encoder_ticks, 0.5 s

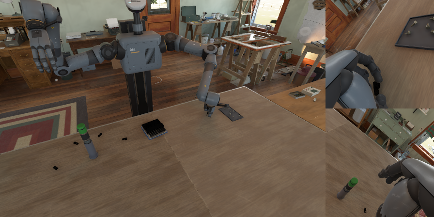R joints 4 76 55 119 89 -114 19, 375 -475 467, 0 0 -100, 100 0 0, 96, tips 17 -13 122, 29 106 123, 6 107 125, -18 107 121. L joints 65 58 -86 88 91 -101 -170, 505 332 18, 0 -1 -100, 84 -54 0, 11, tips 17 -27 108, 26 -65 109, 6 -44 75, -13 -40 67. Torso joints 619. Base. Camera 1181 -288 722, -74 30 -60, 38 92 -2
2091,2908,2677,3404,3055,746,2269,96,17,-13,122,29,106,123,6,107,125,-18,107,121,2790,2713,1064,3053,3085,903,119,11,17,-27,108,26,-65,109,6,-44,75,-13,-40,67,619,0,0,2048

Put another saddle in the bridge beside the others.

2091,2908,2677,3404,3056,746,2270,96,17,-13,122,29,106,124,6,107,125,-18,107,121,2777,2702,1061,3059,3076,916,135,11,18,-27,108,26,-65,109,6,-44,75,-13,-40,67,619,0,0,2048
